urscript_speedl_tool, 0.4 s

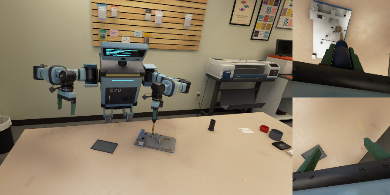R -453 500 927, -9 98 -15, -86 0 50, 110. L 102 558 1038, -1 100 0, 25 0 97, 34. Base. Camera 731, 3 38 92, 100 -7 0

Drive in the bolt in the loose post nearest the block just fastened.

speedl(in_tool([0.000, 0.000, 0.000, 0.00, 0.00, 0.00]), a=5) # right
rq_move(0) # right
speedl(in_tool([-0.001, 0.002, 0.008, 0.00, 0.00, 0.00]), a=5) # left
rq_move(255) # left
set_base([0.000, 0.000, 0.000])
